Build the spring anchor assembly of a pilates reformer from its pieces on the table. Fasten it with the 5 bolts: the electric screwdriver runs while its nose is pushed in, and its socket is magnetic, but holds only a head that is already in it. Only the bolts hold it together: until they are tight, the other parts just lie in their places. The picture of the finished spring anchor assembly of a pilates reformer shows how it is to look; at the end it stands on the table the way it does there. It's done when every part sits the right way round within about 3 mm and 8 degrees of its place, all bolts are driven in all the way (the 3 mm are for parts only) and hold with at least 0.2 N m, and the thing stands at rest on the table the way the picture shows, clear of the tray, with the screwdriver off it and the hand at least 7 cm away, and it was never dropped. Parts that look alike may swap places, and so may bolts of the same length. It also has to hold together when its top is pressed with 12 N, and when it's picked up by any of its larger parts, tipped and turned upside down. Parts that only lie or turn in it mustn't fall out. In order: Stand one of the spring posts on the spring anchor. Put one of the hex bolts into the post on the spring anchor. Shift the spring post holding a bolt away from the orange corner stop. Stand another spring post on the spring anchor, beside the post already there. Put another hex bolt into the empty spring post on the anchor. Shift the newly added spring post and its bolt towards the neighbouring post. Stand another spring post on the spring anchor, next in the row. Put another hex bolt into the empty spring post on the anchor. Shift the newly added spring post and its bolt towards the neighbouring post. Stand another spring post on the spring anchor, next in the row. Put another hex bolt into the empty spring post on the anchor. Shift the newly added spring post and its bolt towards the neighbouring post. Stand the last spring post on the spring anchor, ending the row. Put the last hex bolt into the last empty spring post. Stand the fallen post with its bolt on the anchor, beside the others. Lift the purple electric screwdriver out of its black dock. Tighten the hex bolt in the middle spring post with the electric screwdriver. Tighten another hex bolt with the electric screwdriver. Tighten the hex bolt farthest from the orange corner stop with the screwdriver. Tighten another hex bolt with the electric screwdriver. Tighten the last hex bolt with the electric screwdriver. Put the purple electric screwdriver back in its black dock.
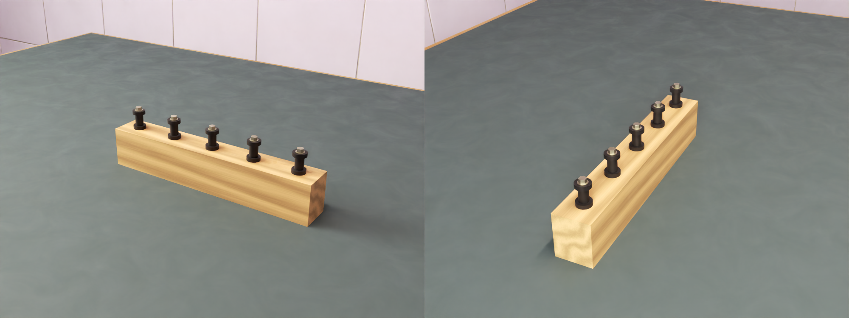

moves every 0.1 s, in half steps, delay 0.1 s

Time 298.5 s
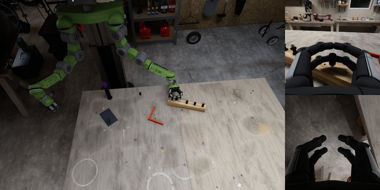C554 R298787430500600500588499453028t518478647i518522647m482522647r482478647e323744502 L549795445511502401401499489000t518508631i518496631m482489631r482512631e480763536

hold
hold
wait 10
L500502500
L500510498
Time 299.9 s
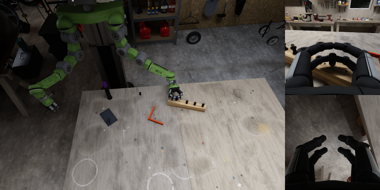C554 R299787430500600500588499453028t518478647i518522647m482522647r482478647e323744502 L549795445511502401401499489000t518508631i518496631m482489631r482512631e480763536

L499512496
L500514498
L502508500
L500506502
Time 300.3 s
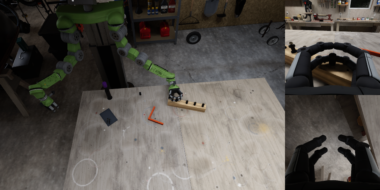C554 R299787430500600500588499453028t518478647i518522647m482522647r482478647e323744502 L549798444510502401401499490000t518508631i518496631m482489631r482512631e481764535

hold
L498500502
Lt500500499i500501499m500502499r500498499
L498498500t500505499i500494499m500498499r500502499
